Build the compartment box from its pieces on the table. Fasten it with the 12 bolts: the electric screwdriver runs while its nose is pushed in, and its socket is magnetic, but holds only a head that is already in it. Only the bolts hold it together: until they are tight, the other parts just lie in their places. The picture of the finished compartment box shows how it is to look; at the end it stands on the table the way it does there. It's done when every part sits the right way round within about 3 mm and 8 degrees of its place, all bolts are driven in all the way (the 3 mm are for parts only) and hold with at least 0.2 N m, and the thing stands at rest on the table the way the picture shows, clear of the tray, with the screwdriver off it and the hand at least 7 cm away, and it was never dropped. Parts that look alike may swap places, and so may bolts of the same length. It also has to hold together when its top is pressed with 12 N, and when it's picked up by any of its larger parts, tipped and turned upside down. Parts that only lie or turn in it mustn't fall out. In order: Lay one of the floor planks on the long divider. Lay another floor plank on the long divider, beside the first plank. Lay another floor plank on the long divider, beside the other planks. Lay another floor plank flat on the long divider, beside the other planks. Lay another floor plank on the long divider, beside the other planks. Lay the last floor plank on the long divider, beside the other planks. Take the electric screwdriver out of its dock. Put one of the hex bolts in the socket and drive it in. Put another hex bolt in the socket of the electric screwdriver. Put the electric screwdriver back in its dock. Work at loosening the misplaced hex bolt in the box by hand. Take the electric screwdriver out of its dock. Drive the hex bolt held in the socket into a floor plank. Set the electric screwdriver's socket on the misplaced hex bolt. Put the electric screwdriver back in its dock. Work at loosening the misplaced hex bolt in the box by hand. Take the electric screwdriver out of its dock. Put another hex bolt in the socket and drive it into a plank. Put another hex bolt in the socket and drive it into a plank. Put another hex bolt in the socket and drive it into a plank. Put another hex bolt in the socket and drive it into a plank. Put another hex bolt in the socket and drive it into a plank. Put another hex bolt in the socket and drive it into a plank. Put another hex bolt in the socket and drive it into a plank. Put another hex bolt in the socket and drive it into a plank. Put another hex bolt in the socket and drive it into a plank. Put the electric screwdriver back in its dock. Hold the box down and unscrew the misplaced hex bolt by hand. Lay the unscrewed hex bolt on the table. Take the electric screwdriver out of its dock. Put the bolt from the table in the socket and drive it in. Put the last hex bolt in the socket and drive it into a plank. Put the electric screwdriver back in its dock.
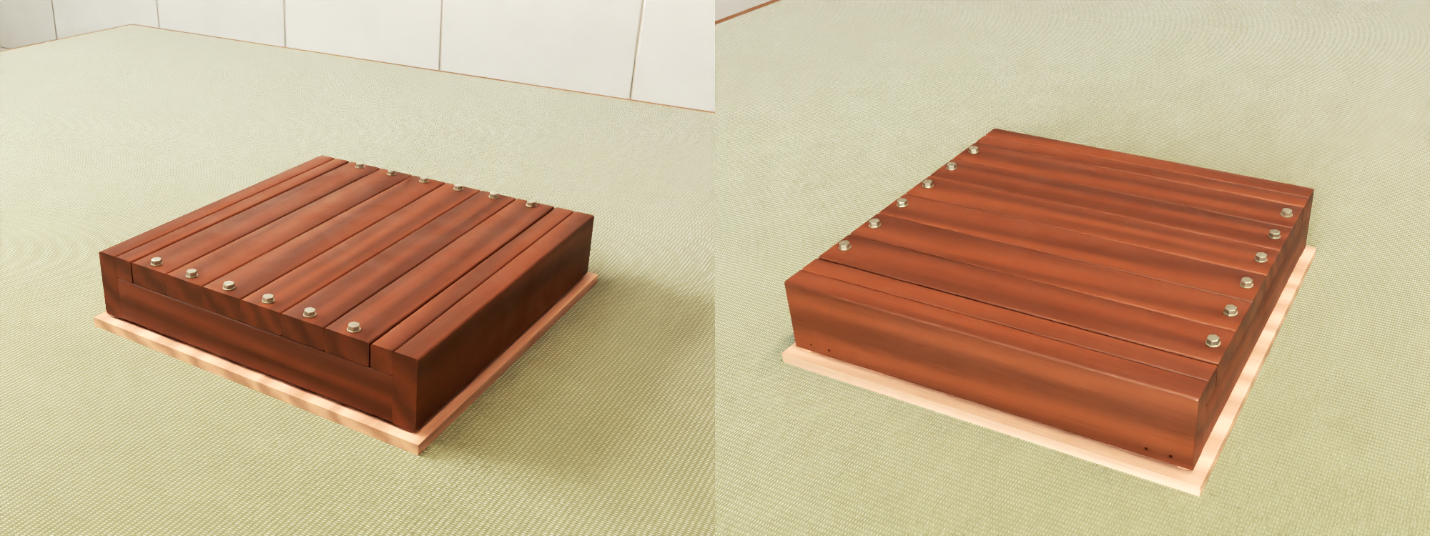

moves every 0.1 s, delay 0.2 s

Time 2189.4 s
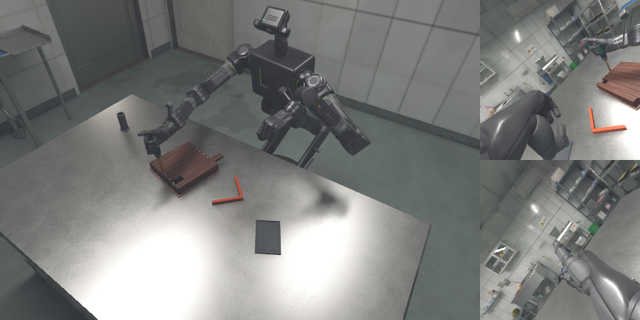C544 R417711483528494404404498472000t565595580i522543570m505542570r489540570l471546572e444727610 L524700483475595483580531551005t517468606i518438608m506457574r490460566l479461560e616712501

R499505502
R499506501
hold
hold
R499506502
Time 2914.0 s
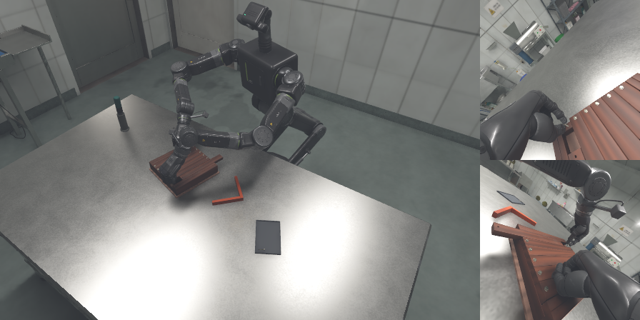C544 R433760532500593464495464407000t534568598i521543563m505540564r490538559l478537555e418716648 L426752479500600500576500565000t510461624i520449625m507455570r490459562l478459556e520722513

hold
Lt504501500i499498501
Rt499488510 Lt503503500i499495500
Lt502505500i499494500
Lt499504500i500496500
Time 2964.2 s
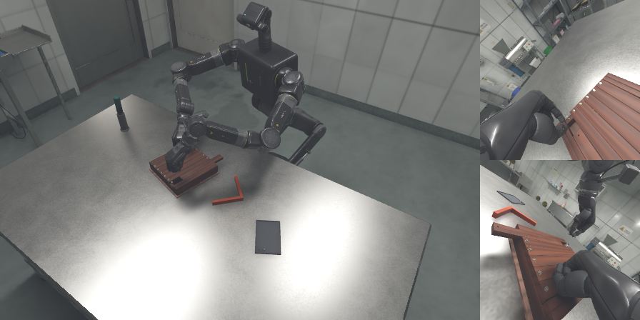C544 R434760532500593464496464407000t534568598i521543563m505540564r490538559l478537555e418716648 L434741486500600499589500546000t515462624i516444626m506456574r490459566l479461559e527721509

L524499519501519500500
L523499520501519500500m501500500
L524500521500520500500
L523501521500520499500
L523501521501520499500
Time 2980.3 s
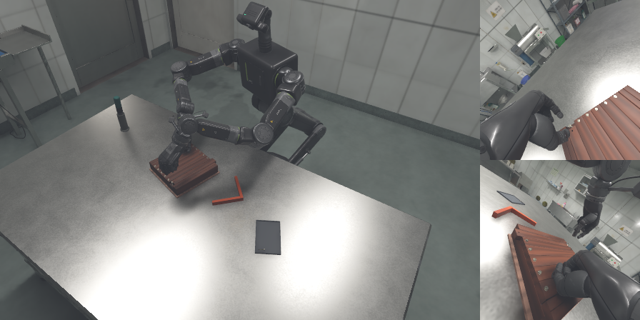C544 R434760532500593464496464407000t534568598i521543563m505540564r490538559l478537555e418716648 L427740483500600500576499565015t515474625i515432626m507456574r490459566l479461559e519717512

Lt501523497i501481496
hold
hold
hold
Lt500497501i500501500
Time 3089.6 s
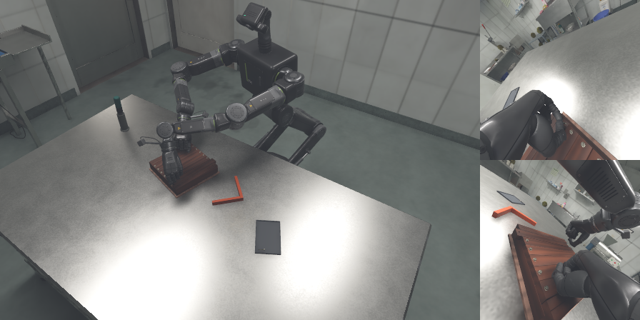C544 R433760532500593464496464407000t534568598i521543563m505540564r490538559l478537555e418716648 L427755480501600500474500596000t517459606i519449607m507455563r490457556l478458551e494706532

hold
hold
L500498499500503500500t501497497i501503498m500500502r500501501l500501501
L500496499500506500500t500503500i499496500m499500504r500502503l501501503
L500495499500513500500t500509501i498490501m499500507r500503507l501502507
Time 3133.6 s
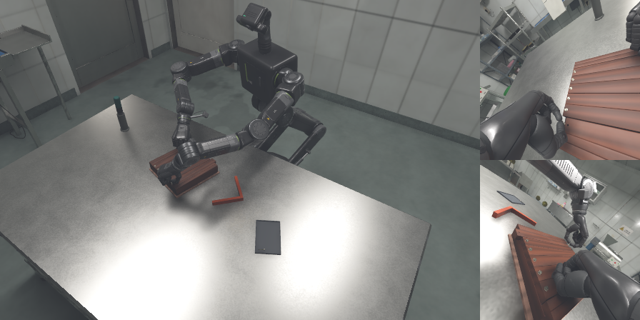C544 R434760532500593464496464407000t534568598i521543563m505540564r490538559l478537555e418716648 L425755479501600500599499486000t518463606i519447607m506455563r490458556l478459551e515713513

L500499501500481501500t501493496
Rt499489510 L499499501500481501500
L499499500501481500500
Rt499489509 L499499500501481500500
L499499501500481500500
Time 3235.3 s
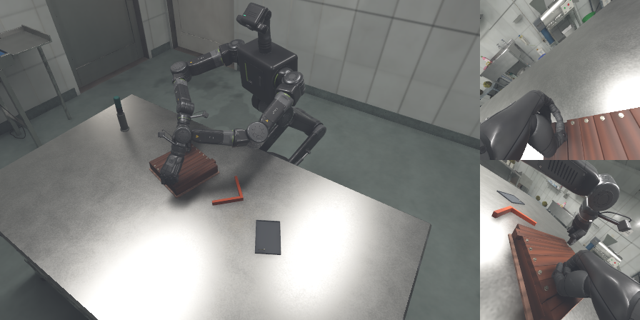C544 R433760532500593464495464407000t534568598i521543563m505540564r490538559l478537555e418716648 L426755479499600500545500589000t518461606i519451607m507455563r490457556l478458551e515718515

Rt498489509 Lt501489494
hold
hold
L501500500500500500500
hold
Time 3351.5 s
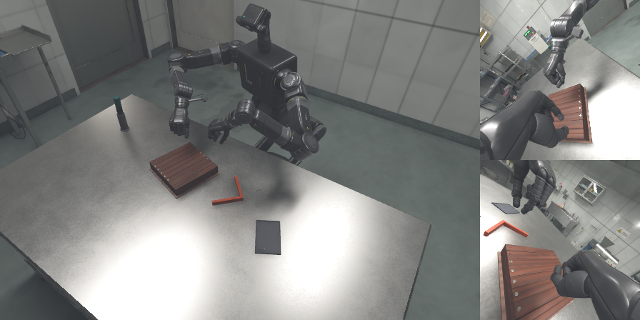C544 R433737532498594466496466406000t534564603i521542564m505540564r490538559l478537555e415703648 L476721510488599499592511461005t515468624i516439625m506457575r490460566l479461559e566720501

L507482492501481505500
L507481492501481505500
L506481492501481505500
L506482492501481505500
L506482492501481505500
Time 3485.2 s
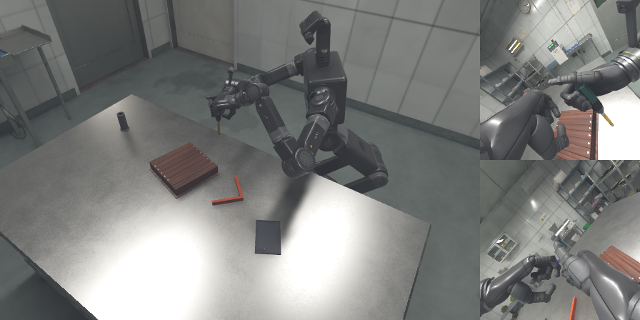C544 R479698529528504404404499472000t566595579i522548573m505545573r488544572l471546573e521731644 L477699522470595508591531472006t518468606i518438608m506457574r490459566l479461559e553706460

hold
hold
hold
hold
R502493501e504500494 L502493501
R503484501e509496488 L503485501500500501500e501491502
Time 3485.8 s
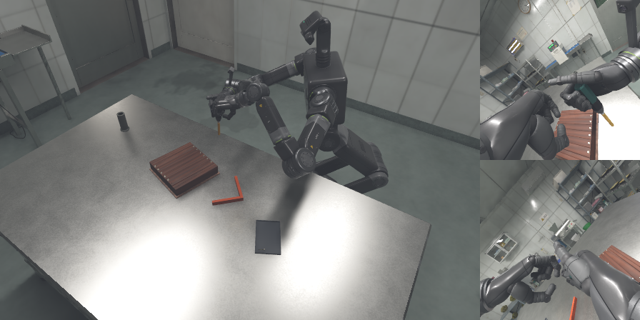C544 R480698528528505404404499472000t566595580i522548573m505545573r488544572l471546573e522731644 L477699522470595508591531472006t518468606i518438608m506457574r490459566l479461559e553706460

R504475501500500501500e513487486 L503476501e502484504
R504471500e515478487 L503471501e503478504
R502468501501500501500e515472487 L502468501e503473505
R501467501e516468487 L501467502e503471505
R499468501e517466488 L499467501e504471506
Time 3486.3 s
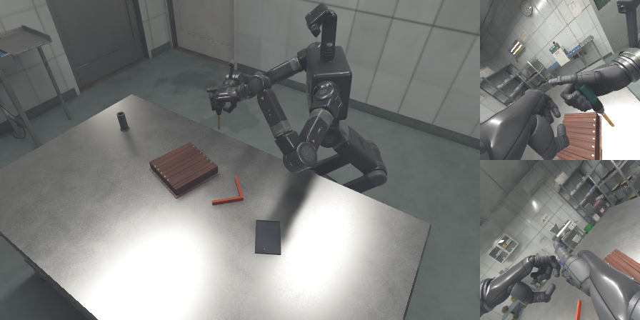C544 R481688528528504404404498472000t566595580i522548573m505545573r488544572l471546573e526727640 L478689522469595509591532472006t518468606i518438608m506457574r490459566l479461559e554700462

R500470501e518466488 L499470501e505473506
R500474501e518469489 L500474501e505477506
R501480501500500500500e518475489 L501481502e505483506
R500488501e517483489 L500488501e504490506
Re513492491 L500496501500500499500
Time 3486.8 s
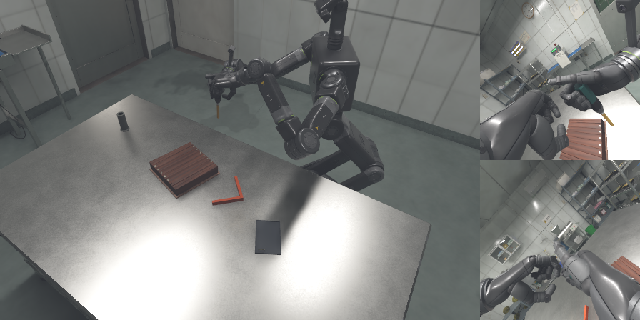C544 R480673528528505404404498472000t566595580i522548573m505545573r488544572l471546573e531714634 L478674522469595509591532472006t518468606i518438608m506457574r490459566l479461559e554686463

Le501501503
R501500502
hold
R501497502500500500500
R502496501
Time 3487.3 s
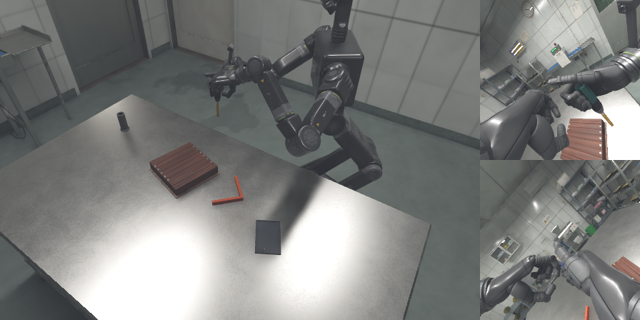C544 R479672528528505404404499472000t566595580i522548573m505545573r488544572l471546573e536710631 L477673522470595509591531472006t518468606i518438608m506457574r490459566l479461559e554684465

hold
hold
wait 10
Lt500499500i500501500
R499499506501503500500e499500506 L503502496500497500500
R495501514501507500500e498501515 L506507489500494500500t500497499i500503499m500500498r500500498l500500499
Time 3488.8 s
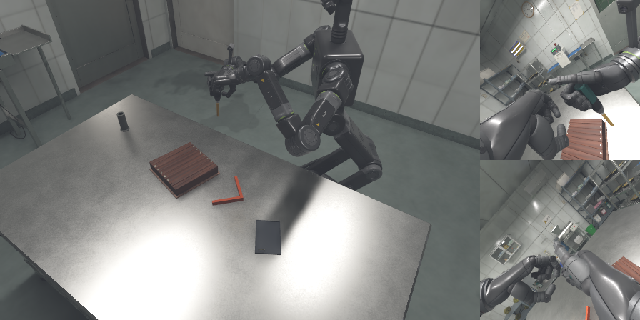C544 R480672528528504404404499472000t566595580i522548573m505545573r488544572l471546573e536710631 L477673522470595509591531472006t518468606i518438608m506457574r490459566l479461559e554684465

R491502522500510500500e499502522 L509512481500490499500t500496498i501504498m500500497r500500497l501500497
R490502527500512500500e501503524 L512515475501486499500m500500497r500500497
R489502530500513501500e502504523 L514520470502483498500m500500497r500500497l501500497
R488501531500514501500e504507519 L516524466502482498500t500499500i500501500m500500497r500500497
R486501531500515500500 L516525465501481498500t500499500i500501500m500500497r500500497l500500498
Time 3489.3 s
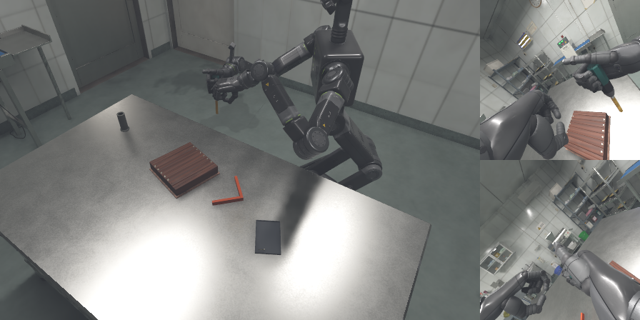C544 R475673536515504401401499485000t566595580i522548573m505545573r488544572l471546573e535712639 L480678514470595505594530485000t518464604i519442606m507457571r490459563l479461557e563683460

R485501532500516500500 L516524464501480498500t500499500i500502500m500500497r500500497l500500498
R485502533500516500500e511515501 L516523465501481498500t500498500m500500497l500499498
R485503534500516500500e508510507 L515523464501481498500t500502502i500498502m500500503r500500503l500500503
R485503534500516500500e507507509 L515523464502481498500
R485503534500516500500e505505510 L514522463502480498500
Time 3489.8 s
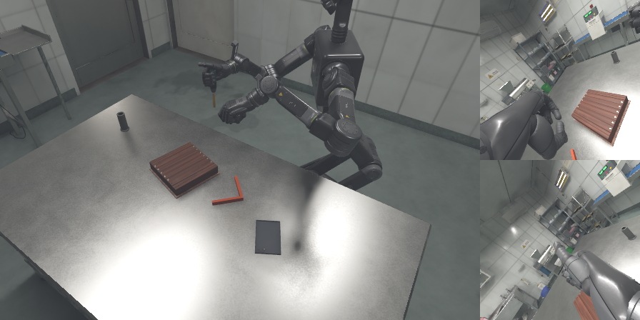C544 R467675552489504401401499511000t566595580i522548573m505545573r488544572l471546573e540718644 L489691495473596499595527518000t518462604i519444606m507457567r490460559l479461554e586666452

R486504535500516500500e506506509 L514523462502480498500m500500505r500500502l500500502
R487503535501517500500e504504511 L514525461501480498500r500500502l500500502
R487502535501516500500e502500514 L515525462501480498500r500500502
R486502536500516500500e499497516 L516525463501480497500r500500502l500500502
R486502536500516500500e498495516 L515523463501480497500l500500501
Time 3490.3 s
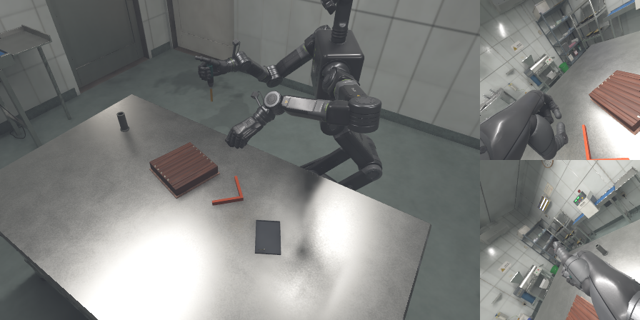C544 R458677570461504408408499539000t566595580i522548573m505545573r488544572l471546573e543721650 L496704475477597494583523550000t518465606i519442608m507457574r490460564l479461558e595647454

R486503535500516500500e499496512 L515523464501481498500r500500501
R486503537500516500500e499495512 L515523463501481498500
R486502537500516500500e500498508 L516523463501481498500
R487501538500516500500 L516523463502480498500
R488502537500516500500e502503497 L515523463502480498500
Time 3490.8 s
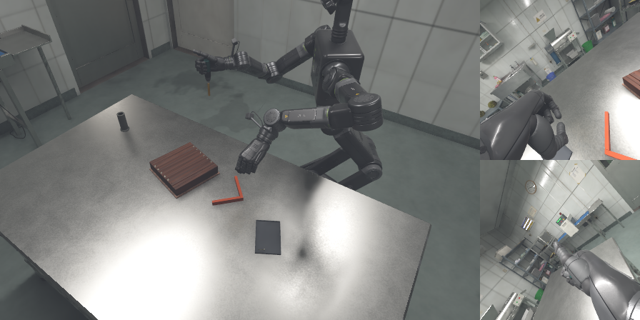C544 R449679588436503423423499564000t566595580i522548573m505545573r488544572l471546573e543720658 L504717456484598490562518576000t518465606i519442608m507457574r490460566l479461560e596646454

R488502537500516500500 L515523463501481498500
R488502538500517500500e500501497 L516523463501481497500
R489503538500517500500 L516523464501481497500
R489503539500516500500 L515524464501480498500
R489504538500516499500e498498498 L515525463501480498500
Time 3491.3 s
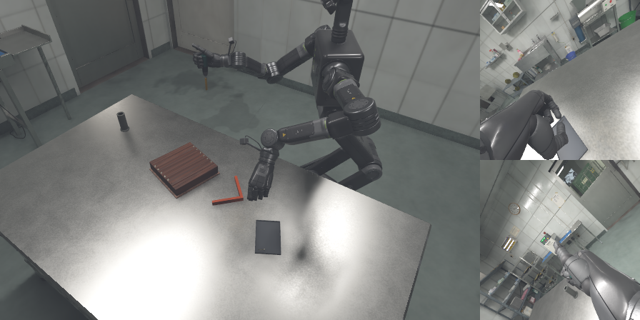C544 R441681608417502444444499583000t566595580i522548573m505545573r488544572l471546573e544721658 L513730436492599489532513594000t518465606i519442608m507457574r490460566l479461560e594650453

R489503538500515499500 L515524463501481498500
R491504535500514500500 L514525465501482498500
R493506531500512500500 L512526469501484498500
R494508524499510500500 L510527476501487499500
R496509518499508500500e499499499 L508527483500491499500
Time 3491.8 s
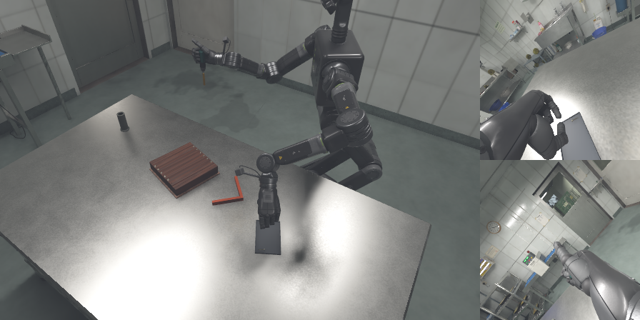C544 R435683628405502468468499595000t566595580i522548573m505545573r488543572l471546573e544721658 L521744417499600490499510600000t518465606i519442608m507457574r490460566l479461560e589660452

R498510512500505500500 L505527490499495500500
R499510509500503499500 L503524496499498500500
R500508505 L502518499
R500506503 L501513500
L501507501
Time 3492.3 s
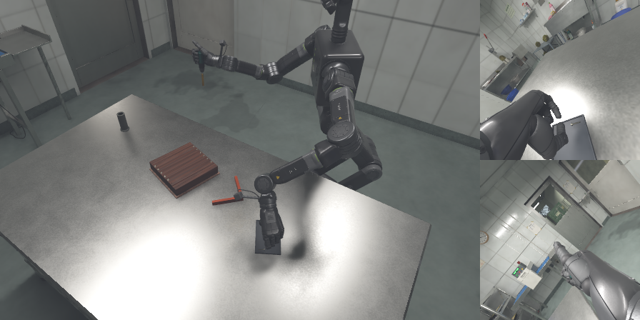C544 R432688637402502480480499598000t566595580i522548573m505545573r488543572l471546573e544721658 L524758408502600492485508598000t518465606i519442608m507457574r490460566l479461560e585672452

R501500501 L501502501
hold
hold
hold
hold
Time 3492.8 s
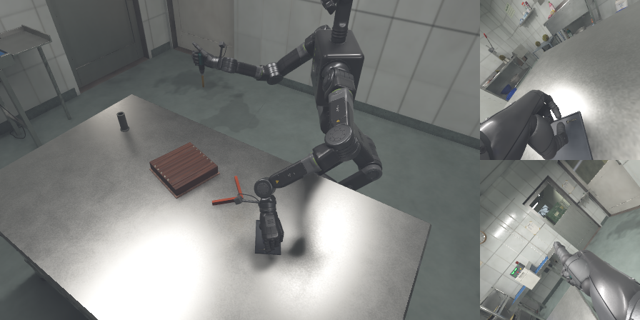C544 R432690637402502480480500598000t566595580i522548573m505545573r488543572l471546573e545722658 L524763408502600491485509598000t518465606i519442608m507457574r490460566l479461560e585675453

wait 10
L500498501
L498498500
L496498500500501500500
L495498499500502500500
L495498499500502501500
L496498500500502501500
hold
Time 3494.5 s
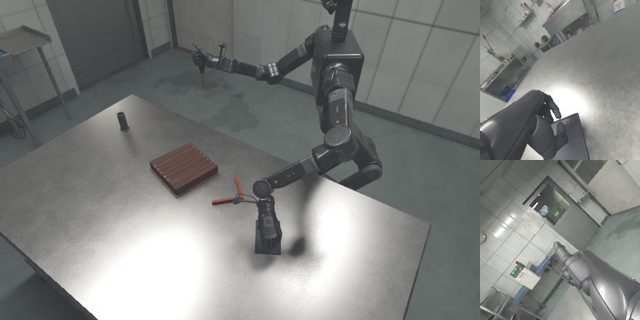C544 R432690637402502480480500598000t566595580i522548573m505545572r488543572l471546573e545722658 L523762408502600491486509599000t518465606i519442608m507457574r490460566l479461560e584677453

L500498501
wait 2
L501499500
L501501500
L501504501
L501507501
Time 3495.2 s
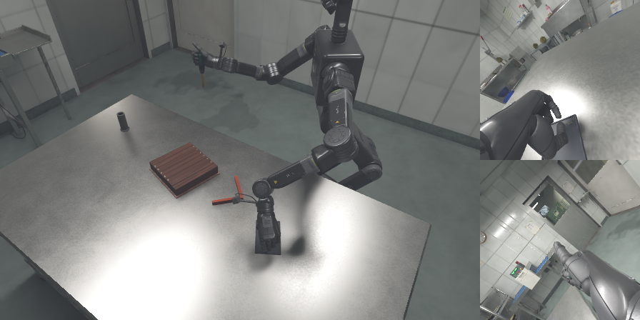C544 R432690637402502480480500598000t566595580i522548573m505545572r488543572l471546573e545722658 L522763407502600492488509599000t518465606i519442608m507457574r490460566l479461560e584677453

L501509501
L501508501
L501506500
L501503501
L501501501
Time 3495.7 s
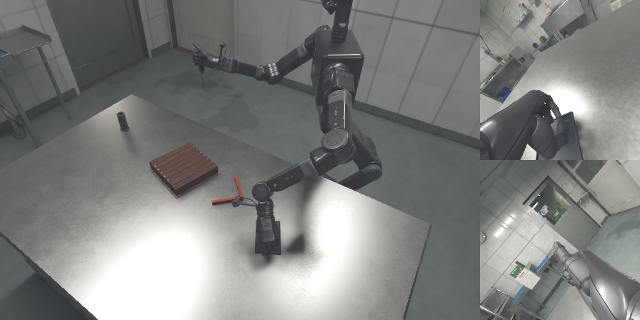C544 R432690637402502480480500598000t566595580i522548573m505545572r488543572l471546573e545722658 L522767407502600492488509599000t518465606i519442608m507457574r490460566l479461560e583680454

L501500501
hold
L501500501i499500500
hold
L501500501
L501500501
Le502505501
hold
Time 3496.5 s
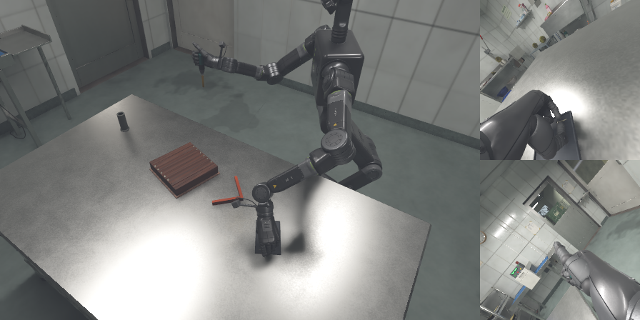C544 R432690638402502480480500598000t566595580i522548573m505545572r488543572l471546573e545722658 L522768407501600491488509599000t518465606i518442607m507457574r490460566l479461560e583681454

L501500503
L500500504i499499501
L500500505
L500500505
Li500501501
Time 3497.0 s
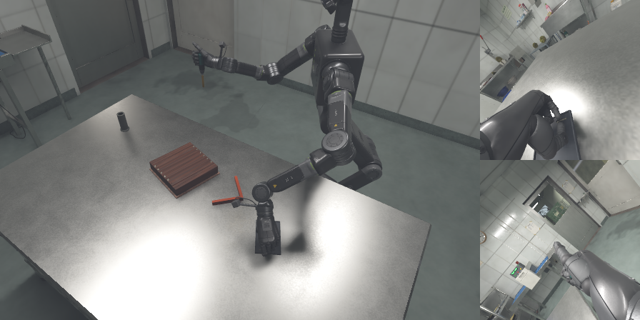C544 R432690637402502480480500598000t566595580i522548573m505545572r488543572l471546573e545721658 L521768408501600491487509599001t518465606i518441607m507457574r490460566l479461560e583682454

L501499502
L501499502
hold
hold
hold
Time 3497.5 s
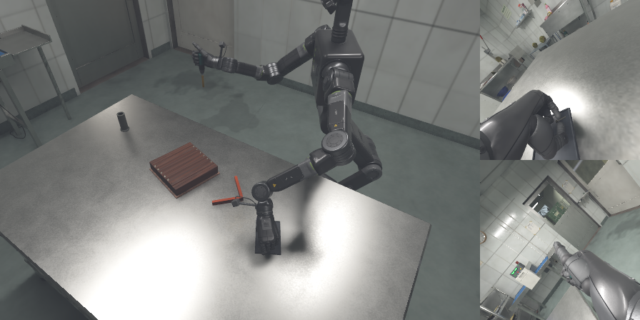C544 R432690637402502480480500598000t566595580i522548573m505545572r488543572l471546573e545721658 L521768409501600491488509599000t518465606i518442608m507457574r490460566l479461560e583682454

hold
Li500500499
Lt500499500i500502499e502505501
Lt500496500i501505500
hold
L501496501i501505500
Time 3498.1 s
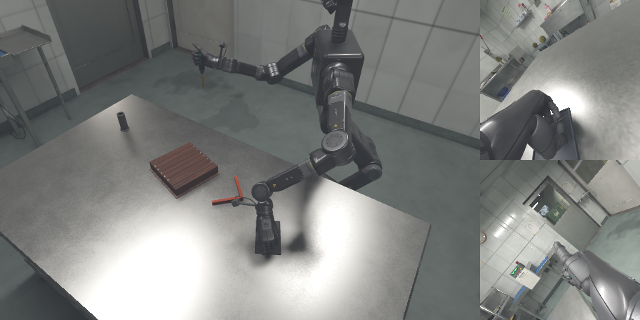C544 R432690637402502480480500598000t566595580i522548573m505545572r488543572l471546573e545721658 L521768409501600492488509599000t518464606i518442608m507457574r490460566l479461560e583683454

Lt500497500
L500500500t500497500
Lt500500499i500501499
Lt500498498i500504497m500500499r500500499l500500499
L501500501i501505497m500500497r500500497l501500497
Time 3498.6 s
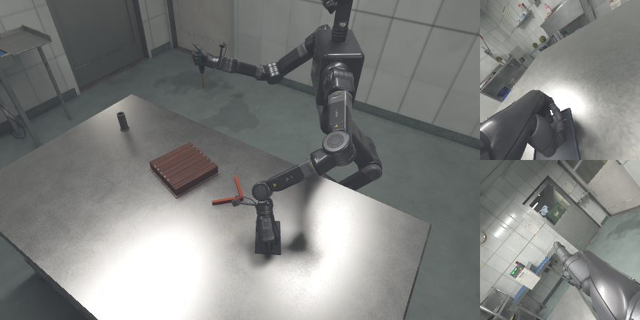C544 R432690637402502480480500598000t566595580i522548573m505545572r488543572l471546573e545721658 L521768409502600491488509599000t518460607i519448609m507457574r490460566l479461560e584683454

L501499501t501497498
L501498501t501496498i501505497m500500497r500500497l501500497
L501496501m500500497r500500497
L501494501m500500497l500500498
L501491501m500500497r500500497l500500498
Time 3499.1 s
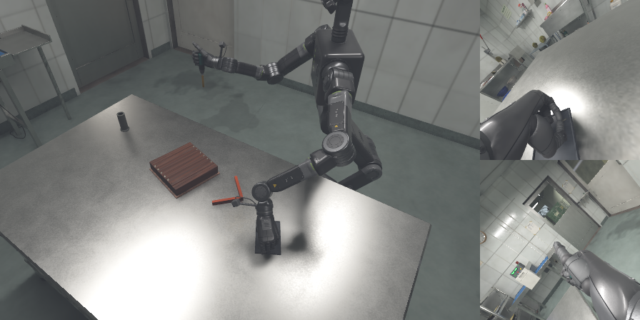C544 R432690637402502480480500598000t566595580i522548573m505545572r488543572l471546573e545721658 L521768409501600492488509599000t518461606i520448608m507457571r490460563l479461557e584683454

L501490501m500500497l500499498
Li501504498m500500497r500499497l500499498
L501496501t500497499m500500497
Lm500499498l500499499
Lt500497498r499499499l500499499
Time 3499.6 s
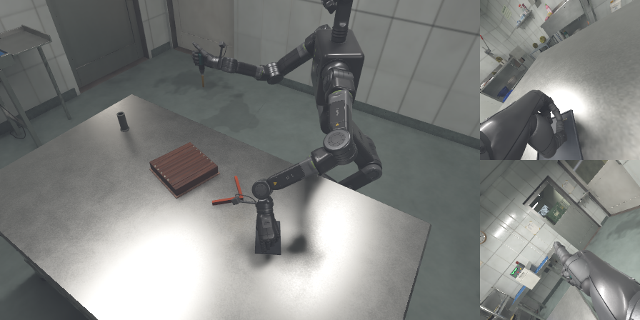C544 R432690637402502480480500598000t566595580i522548573m505545572r488543572l471546573e545721658 L521765409501600491488509599000t518461606i519448608m507457566r490460559l479460553e584681454

Lm500499499
Lr500499499
hold
Lr500499500
hold
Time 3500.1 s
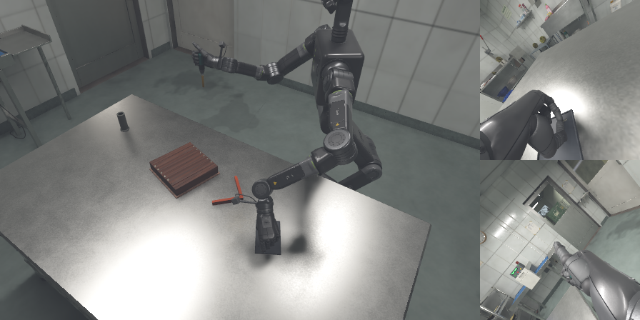C544 R432690637402502480480500598000t566595580i522548573m505545572r488543572l471546573e545721658 L521765409502600492488509599000t518461606i520449608m507455564r490458557l478459552e584681454

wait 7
L501497501
L501491501500499500500
L502485503500498500500
L504483507501496500500
L507486512502493501500
L510491518503489501500
L511496522504486501500
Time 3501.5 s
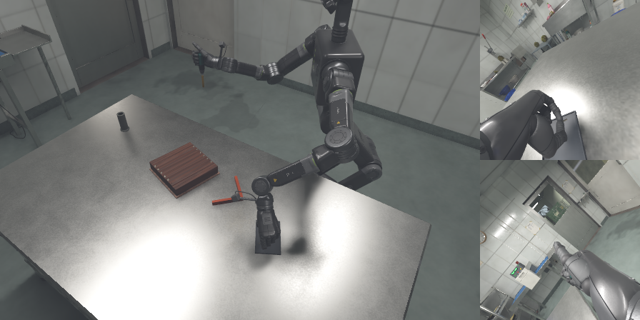C544 R432690637402502480480500598000t566595580i522548573m505545572r488543572l471546573e545721658 L522761411502600492485508598000t518461606i520449608m507455564r490457557l478459552e585677453

L511502523504485501500
L510507521504487501500
L508511516503490501500
L506511511502493500500
L504511506
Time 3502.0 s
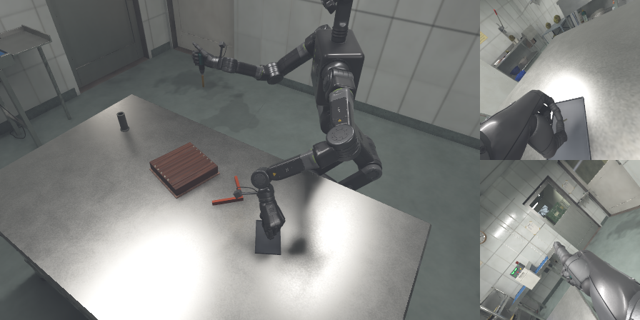C544 R432690638402502480480500598000t566595580i522548573m505545572r488543572l471546573e545721658 L527761421500600498463502593000t518461606i520449608m507455564r490457557l478459552e585676453

L502510503
L501507501
L500504500
L500502500
L500501501t501497499
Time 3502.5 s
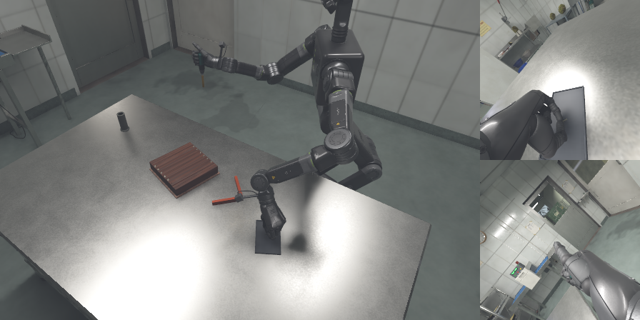C544 R432690637402502480480500598000t566595580i522548573m505545572r488543572l471546573e545721658 L528767424501600500457500590000t518461606i520449608m507455564r490457557l478459552e585680454

hold
hold
hold
hold
hold
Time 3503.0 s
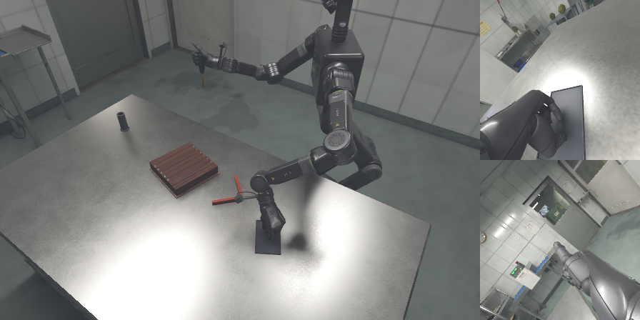C544 R432690637402502480480500598000t566595580i522548573m505545572r488543572l471546573e545721658 L528768424501600500457500590000t518461606i520449608m507455564r490457557l478459552e584681454

Lt500498499i500502499
Lt500499500i500501500
Lt500501500i500499500
Lt500502500i500498500
Lt500503500i500497500
Lt500505500i499493500m500501504r500502503l500500502
Lt500502500m500501507r500503504l500501503
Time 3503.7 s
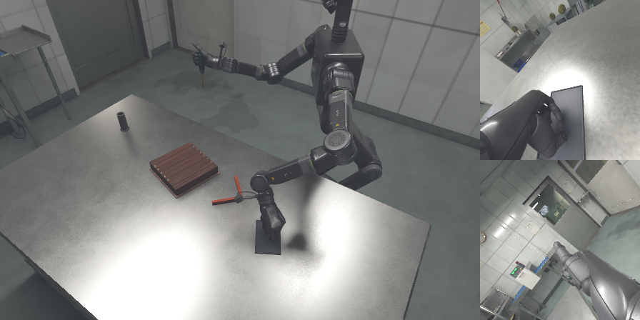C544 R432690637402502480480500598000t566595580i522548573m505545572r488543572l471546573e545721658 L528768424501600500457500590000t518462606i520448608m507455564r490457557l478459552e584681454

Lm500501507r500501507
L501497501m499500506r500500505l501502503
L501493501l501501503
L503485502r500500502l501501503
L509474504m500500501l500500502
